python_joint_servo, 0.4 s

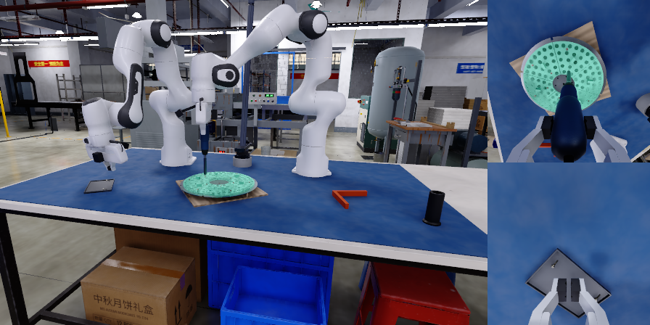R joints -6 11 -9 151 5 27 -5, 430 -469 66, -17 5 -98, 24 97 1, 5. L joints 11 6 43 128 -6 47 -18, 382 -67 233, 1 0 -100, -97 -25 -1, 36. Camera 1406 326 380, -95 -21 -24, -22 97 1
right.servo_j([-0.102, 0.200, -0.165, 2.643, 0.083, 0.480, -0.095])
right.gripper.move(0.005)
left.servo_j([0.188, 0.112, 0.744, 2.241, -0.109, 0.813, -0.313])
left.gripper.move(0.036)

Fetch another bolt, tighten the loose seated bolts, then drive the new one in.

right.servo_j([-0.180, 0.252, -0.109, 2.732, 0.137, 0.180, -0.282])
right.gripper.move(0.008)
left.servo_j([0.188, 0.109, 0.744, 2.240, -0.108, 0.815, -0.313])
left.gripper.move(0.027)
